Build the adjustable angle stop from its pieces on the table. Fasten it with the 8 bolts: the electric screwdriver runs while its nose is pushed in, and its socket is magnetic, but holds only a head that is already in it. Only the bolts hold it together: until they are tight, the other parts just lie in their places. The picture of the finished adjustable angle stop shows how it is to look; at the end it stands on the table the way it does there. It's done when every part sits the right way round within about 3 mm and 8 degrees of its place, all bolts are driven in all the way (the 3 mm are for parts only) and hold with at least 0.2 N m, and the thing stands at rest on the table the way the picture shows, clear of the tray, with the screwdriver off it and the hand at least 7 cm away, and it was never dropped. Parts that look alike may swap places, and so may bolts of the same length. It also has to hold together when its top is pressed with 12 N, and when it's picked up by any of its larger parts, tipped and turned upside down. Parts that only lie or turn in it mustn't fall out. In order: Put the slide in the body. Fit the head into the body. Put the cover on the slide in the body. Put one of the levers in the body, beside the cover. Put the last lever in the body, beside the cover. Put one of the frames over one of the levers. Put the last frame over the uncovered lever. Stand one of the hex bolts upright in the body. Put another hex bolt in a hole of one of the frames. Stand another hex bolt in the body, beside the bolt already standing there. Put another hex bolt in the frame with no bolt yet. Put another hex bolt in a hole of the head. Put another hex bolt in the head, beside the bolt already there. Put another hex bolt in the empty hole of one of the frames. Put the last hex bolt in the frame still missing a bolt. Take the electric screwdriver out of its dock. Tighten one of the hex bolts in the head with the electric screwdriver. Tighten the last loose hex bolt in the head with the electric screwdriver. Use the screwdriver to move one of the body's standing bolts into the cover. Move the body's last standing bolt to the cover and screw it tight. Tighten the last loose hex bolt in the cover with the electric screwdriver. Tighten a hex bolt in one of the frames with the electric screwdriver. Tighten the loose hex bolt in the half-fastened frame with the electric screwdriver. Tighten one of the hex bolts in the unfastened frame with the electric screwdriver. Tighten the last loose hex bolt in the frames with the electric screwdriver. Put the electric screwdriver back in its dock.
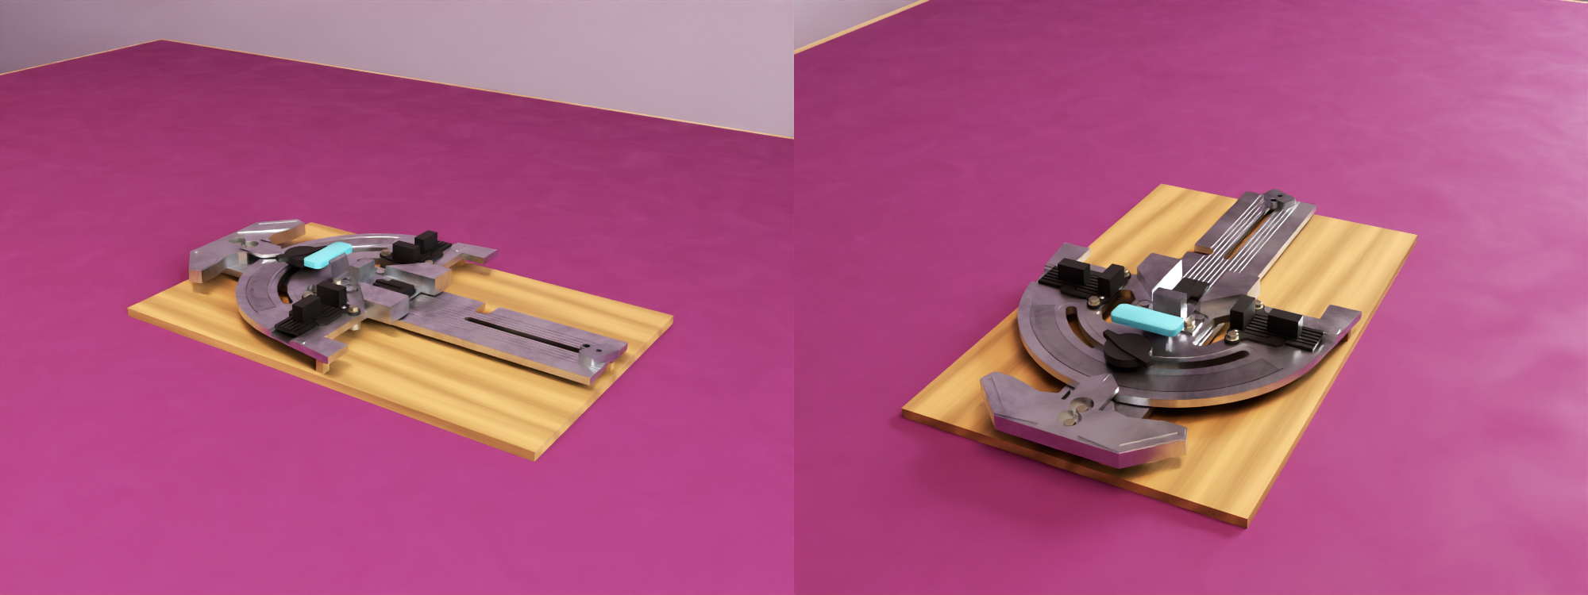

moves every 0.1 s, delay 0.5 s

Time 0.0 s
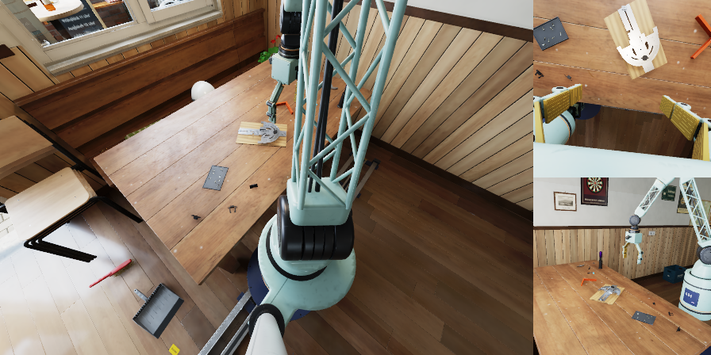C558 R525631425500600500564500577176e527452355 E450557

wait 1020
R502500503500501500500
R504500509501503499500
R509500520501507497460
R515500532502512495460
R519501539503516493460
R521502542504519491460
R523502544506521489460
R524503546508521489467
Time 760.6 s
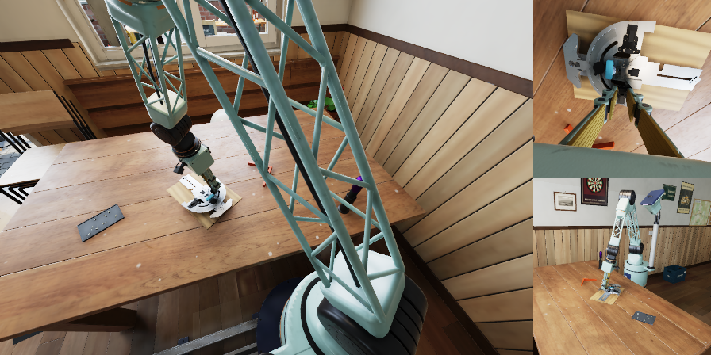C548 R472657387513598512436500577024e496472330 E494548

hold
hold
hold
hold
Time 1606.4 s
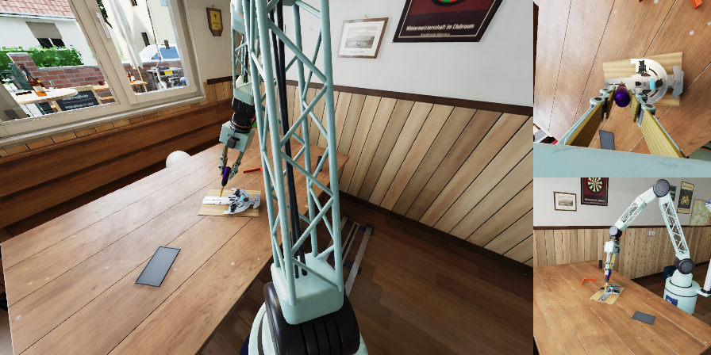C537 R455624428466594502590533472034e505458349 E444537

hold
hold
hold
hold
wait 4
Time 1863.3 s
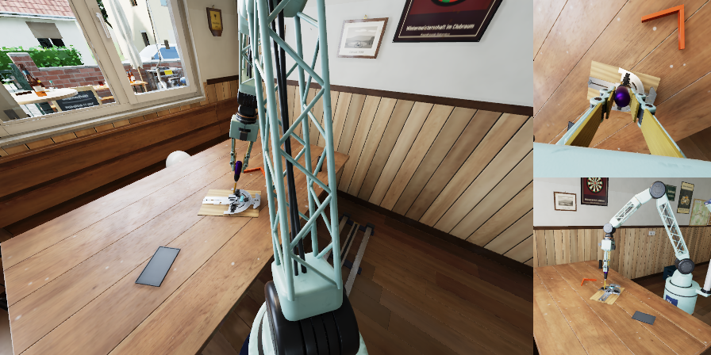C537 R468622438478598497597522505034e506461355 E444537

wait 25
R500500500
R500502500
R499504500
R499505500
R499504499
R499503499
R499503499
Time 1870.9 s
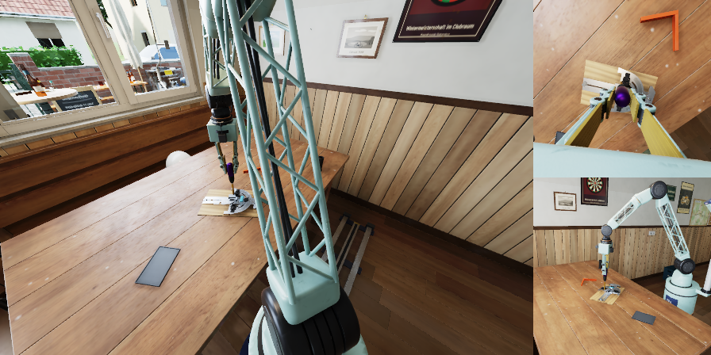C537 R457624436501600500600499505034e492462354 E444537

hold
R500503501
hold
hold
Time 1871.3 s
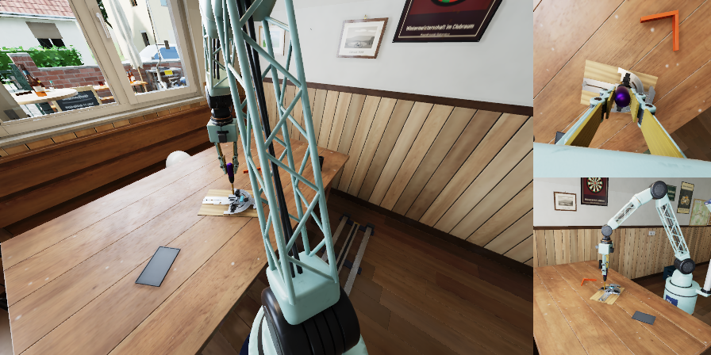C537 R457624436501600501600499505034e492462354 E444537

R500504500
hold
hold
hold
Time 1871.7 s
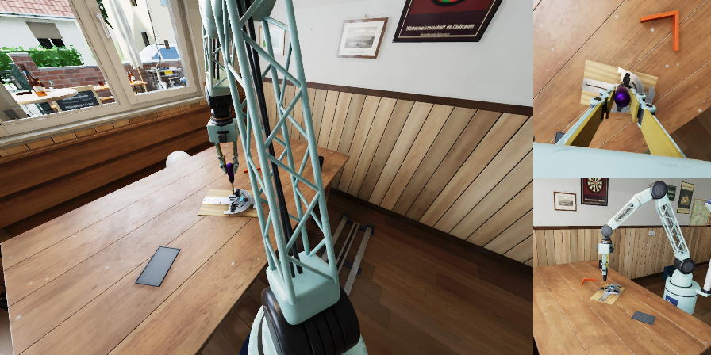C537 R457624436501600500600499505034e491462354 E444537

hold
hold
R500504501
hold
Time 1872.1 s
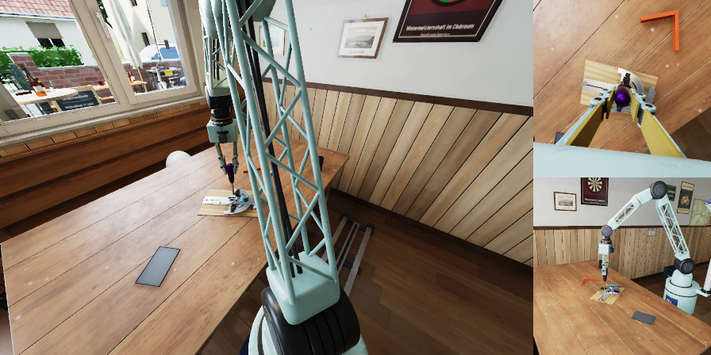C537 R457624436501600501600499505034e491462354 E444537

hold
hold
hold
R500504500
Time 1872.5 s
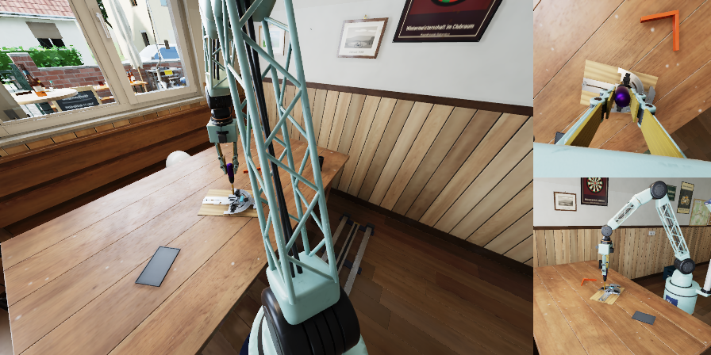C537 R457625436501600501600499505034e491463354 E444537

hold
hold
hold
hold
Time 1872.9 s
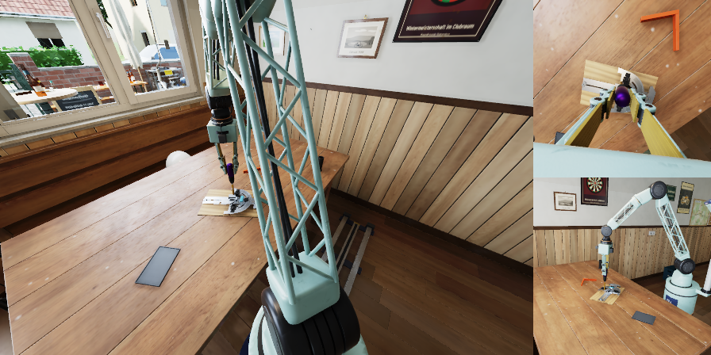C537 R457625436501600500600499505034e491463354 E444537

hold
hold
R500504500
hold
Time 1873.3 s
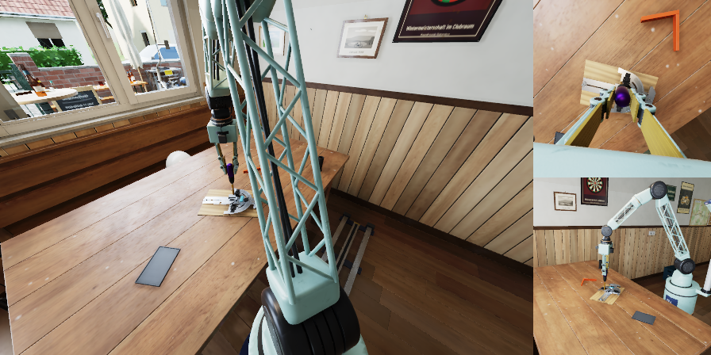C537 R457625436501600500600499505034e491463354 E444537

hold
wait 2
R500505500
hold
hold
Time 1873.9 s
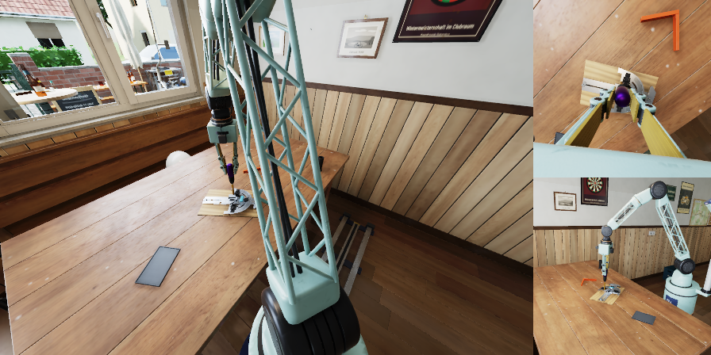C537 R457625436501600501600499505034e491463354 E444537

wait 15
R500504501
R500497501
R501489502
R503482506502500501500
R506476511
R510484520501500500500
R512498527
R510509521499500499500
R506511510
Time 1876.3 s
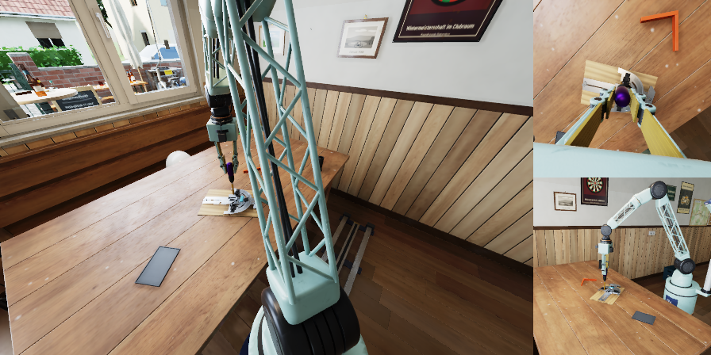C537 R457622437501600501600499505034e493461352 E444537

R501507503
R500501500501500500500
hold
hold
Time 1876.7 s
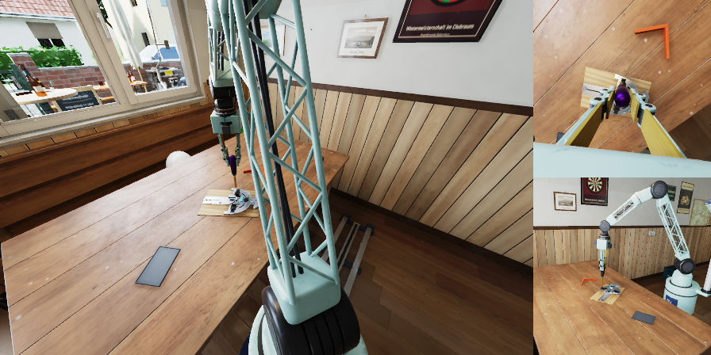C537 R461618445500600501600500505034e495464357 E444537

hold
hold
hold
hold
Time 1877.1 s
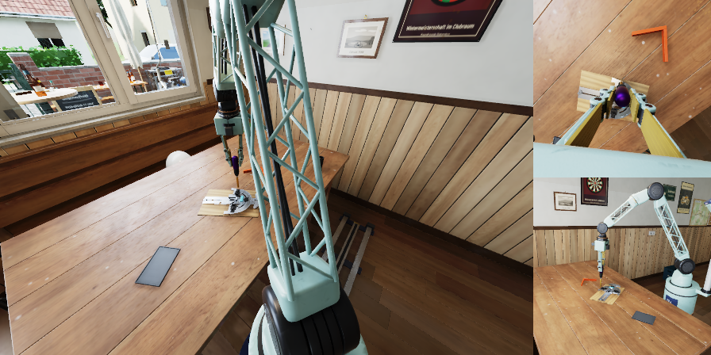C537 R462620447501600501600499505034e494464358 E444537

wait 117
R499501499
R499503498
R499506498500500499500
R499507498
R499506498
R500504499
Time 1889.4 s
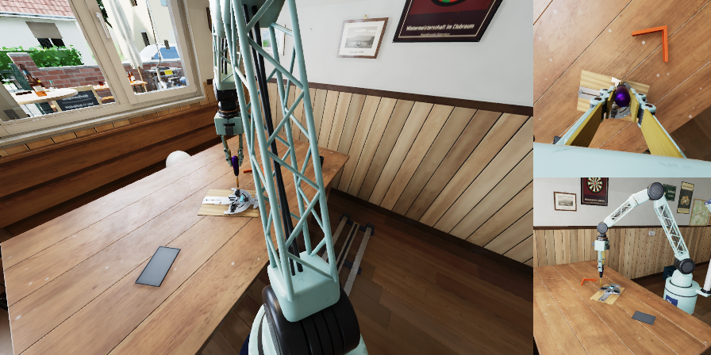C537 R462621447501600501600499505034e494464358 E444537

R500503500
hold
hold
hold
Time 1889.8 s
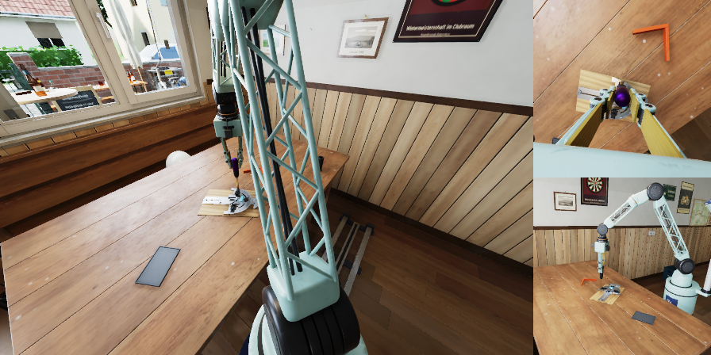C537 R462624446502600501600498505034e493465359 E444537

hold
hold
hold
hold
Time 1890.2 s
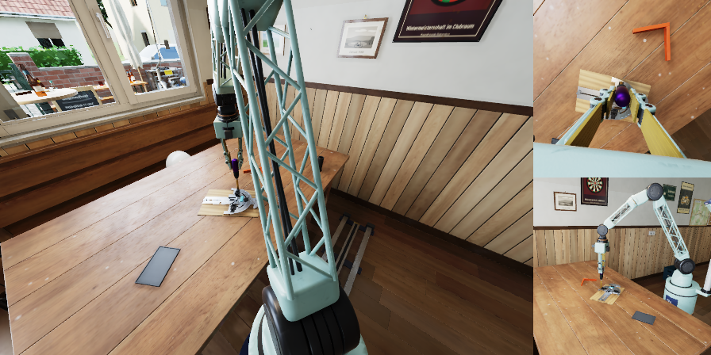C537 R462624446502600501600498505034e493465360 E444537

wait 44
R500499500
R500494500
R500487500
R500480503
R499478506
R499481508
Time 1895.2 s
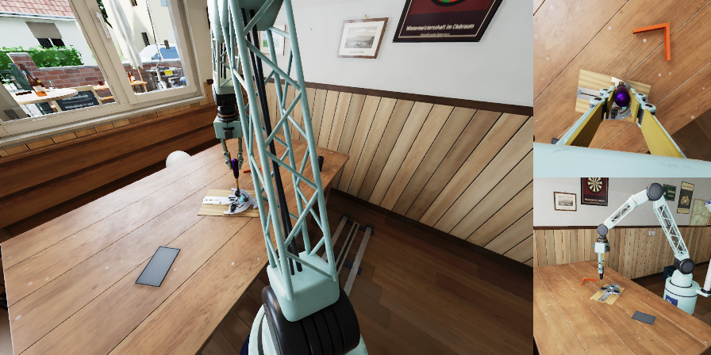C537 R462624446502600501600498505034e493465360 E444537

R500485508
R500492506
hold
hold
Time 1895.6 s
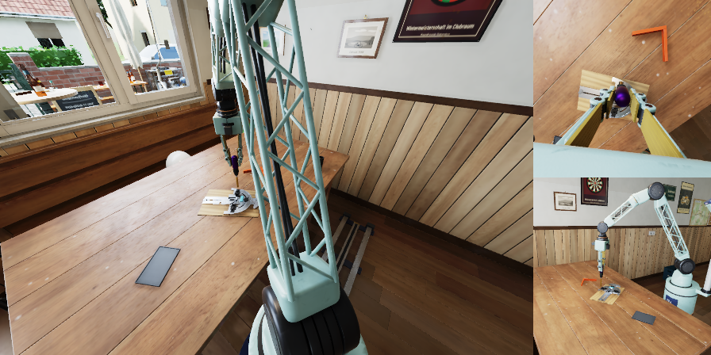C537 R462617447501600501600499505034e494464357 E444537

hold
hold
hold
hold
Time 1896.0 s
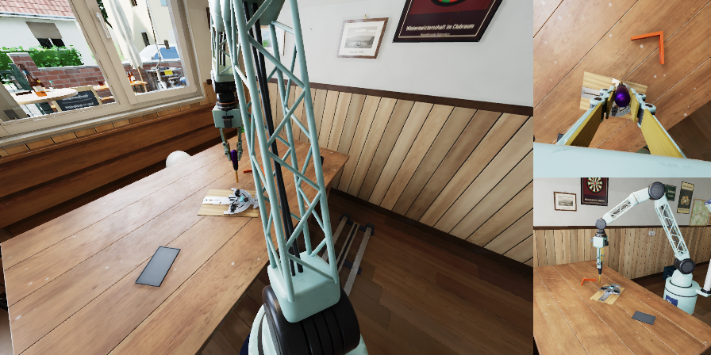C537 R462613450501600501600499505034e495464357 E444537

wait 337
R501498500
R506496502
R513494505500499500500
R523491510500496500500
R533488515500494500500
R541487518500492500500
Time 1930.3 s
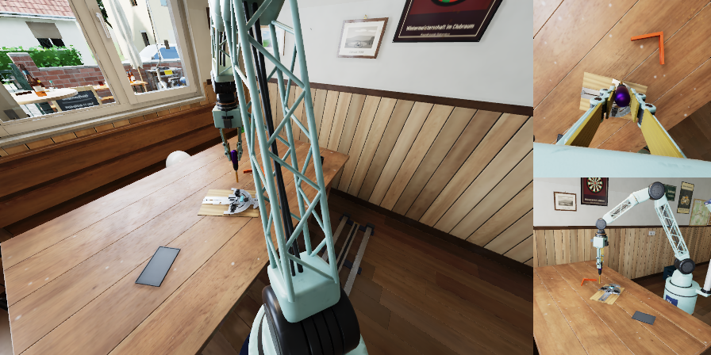C537 R462613450502600501600498505034e495463357 E444537

R545489520499490499500
R547490520499489499500
R547490521500489498500
R548490520500489498500
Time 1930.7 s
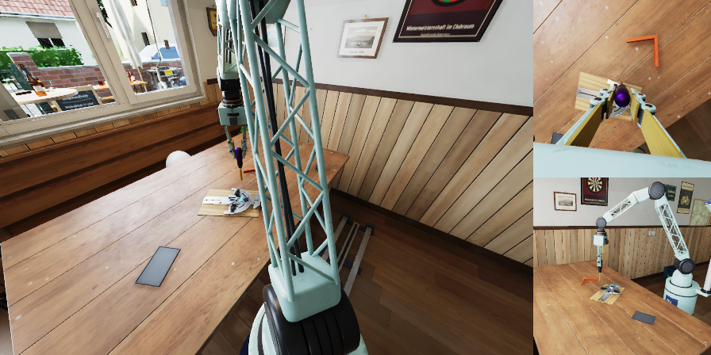C537 R471610454501600501599499511034e500463357 E444537

R548493520500489499500
R549495519500489499500
R548496518500489499500
R547497519500489499500
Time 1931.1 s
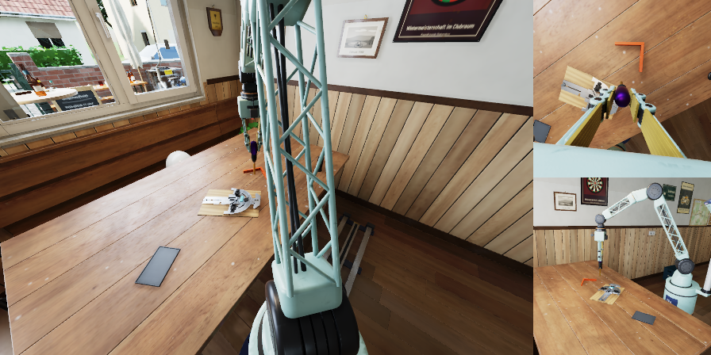C537 R491605463500600499596500527034e509464362 E444537

R547498521500489499500
R547498520500489499500
R547499519501489499500
R546498519501488499500
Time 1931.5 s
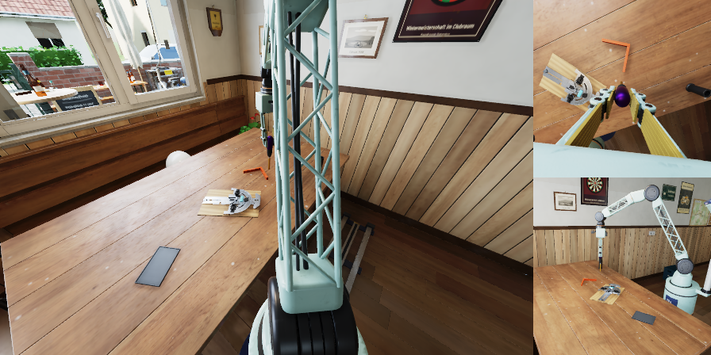C537 R512603471500600498590501543034e519467367 E444537

R545498519501488499500
R546497519501488499500
R546496519501488499500
R545496519501487499500
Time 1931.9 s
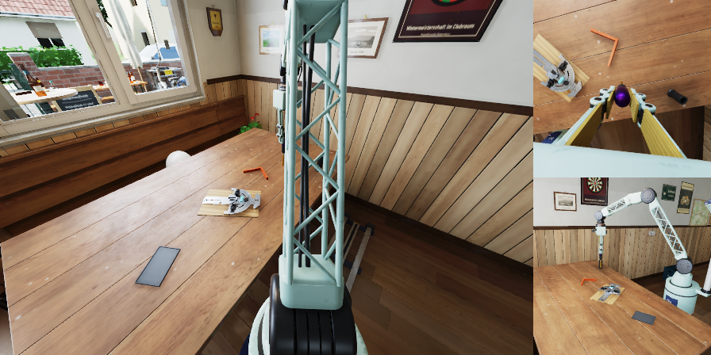C537 R536602481499600497580502560034e528471374 E444537

R545498519502487499500
R545500519502487499500
R545501519502487500500
R544502519502488499500
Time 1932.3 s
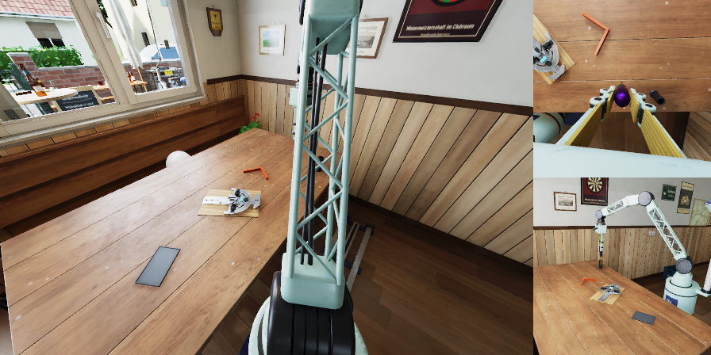C537 R553600488499600497569503572034e538477381 E444537

R543502518503488499500
R536501517503490499500
R529500513503493498500
R519499510502496498500
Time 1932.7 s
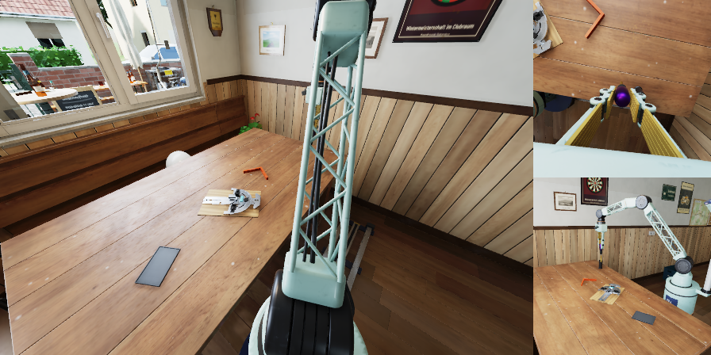C537 R575600498499600498551502586034e548485388 E444537

R513499507
R506499504501500499500
hold
R500499500
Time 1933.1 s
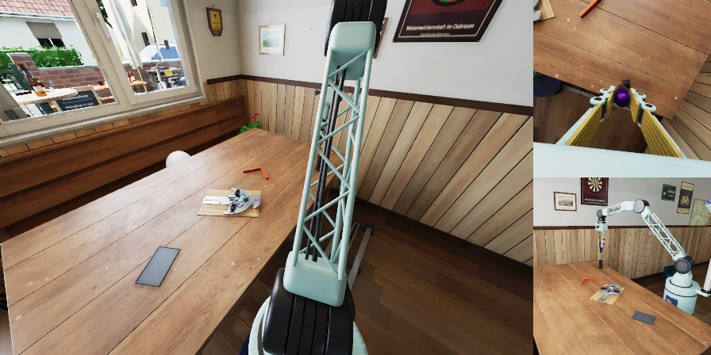C537 R590601504499600500538500592034e557492393 E444537

hold
hold
hold
hold
